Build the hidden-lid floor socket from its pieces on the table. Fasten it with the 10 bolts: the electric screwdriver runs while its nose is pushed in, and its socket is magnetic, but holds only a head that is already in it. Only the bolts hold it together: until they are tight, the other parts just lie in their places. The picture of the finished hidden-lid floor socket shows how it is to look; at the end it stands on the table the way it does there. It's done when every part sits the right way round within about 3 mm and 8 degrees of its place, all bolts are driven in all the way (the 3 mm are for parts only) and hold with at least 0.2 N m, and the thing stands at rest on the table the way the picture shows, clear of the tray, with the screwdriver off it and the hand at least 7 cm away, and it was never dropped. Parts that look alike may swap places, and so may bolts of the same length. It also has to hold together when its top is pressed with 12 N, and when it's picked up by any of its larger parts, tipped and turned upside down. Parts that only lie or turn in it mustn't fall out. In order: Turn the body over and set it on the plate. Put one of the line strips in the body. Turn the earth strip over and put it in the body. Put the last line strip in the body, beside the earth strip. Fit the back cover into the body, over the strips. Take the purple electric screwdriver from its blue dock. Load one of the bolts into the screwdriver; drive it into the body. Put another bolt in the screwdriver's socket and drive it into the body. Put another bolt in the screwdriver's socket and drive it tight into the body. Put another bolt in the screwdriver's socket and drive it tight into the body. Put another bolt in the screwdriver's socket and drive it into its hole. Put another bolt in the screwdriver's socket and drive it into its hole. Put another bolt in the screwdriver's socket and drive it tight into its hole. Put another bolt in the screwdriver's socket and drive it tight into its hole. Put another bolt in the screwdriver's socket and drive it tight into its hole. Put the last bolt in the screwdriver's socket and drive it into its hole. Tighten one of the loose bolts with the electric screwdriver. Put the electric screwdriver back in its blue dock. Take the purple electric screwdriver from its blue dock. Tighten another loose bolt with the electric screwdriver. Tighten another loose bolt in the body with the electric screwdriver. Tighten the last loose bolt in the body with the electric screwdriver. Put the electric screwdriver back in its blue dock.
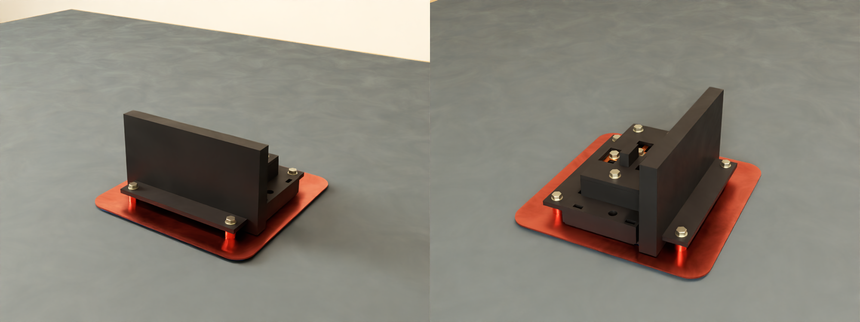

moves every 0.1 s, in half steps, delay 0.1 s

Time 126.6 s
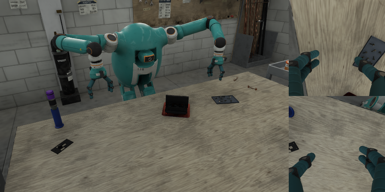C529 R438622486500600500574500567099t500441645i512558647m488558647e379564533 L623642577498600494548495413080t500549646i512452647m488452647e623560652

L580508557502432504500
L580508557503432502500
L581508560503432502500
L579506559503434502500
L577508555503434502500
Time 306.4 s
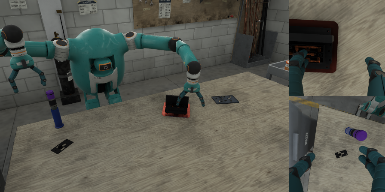C529 R364596456500600500574500567100t500441645i512558647m488558647e309562501 L563653503502599511598500480126t500575646i512426647m488426647e547581569

L500510500
L500508500
L499506502
L499504502
L500504500
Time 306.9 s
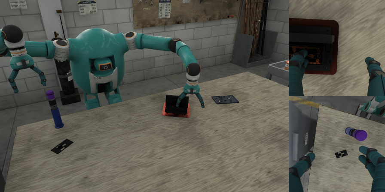C529 R364596456500600500574500567100t500441645i512558647m488558647e309562501 L563655503502599511598500480126t500575646i512426647m488426646e547582569

L501506498
L500500500
hold
Lm500501501
Lm500501501
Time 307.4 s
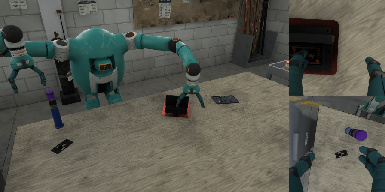C529 R364596456500600500574500567100t500441645i512558647m488558647e309562501 L563655503502599511598501480126t500575646i512426647m488425646e547582569

hold
Lm500502501
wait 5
L503500499
hold
L501500498m500502500
L502500497
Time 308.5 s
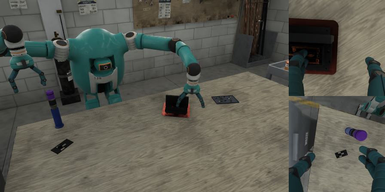C529 R364596456500600500574500567100t500441645i512558647m488558647e309562501 L563655503502599511598500480126t500575646i512426647m488426647e547582568

hold
hold
hold
L498498499
L498496499
L500494500m500499500
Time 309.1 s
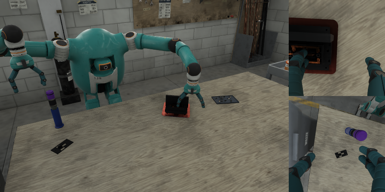C529 R364596456500600500574500567100t500441645i512558647m488558647e309562501 L563655502502599511598500480126t500575646i512426647m488427647e547582568

L501490498
L501488498
L501488498
hold
hold
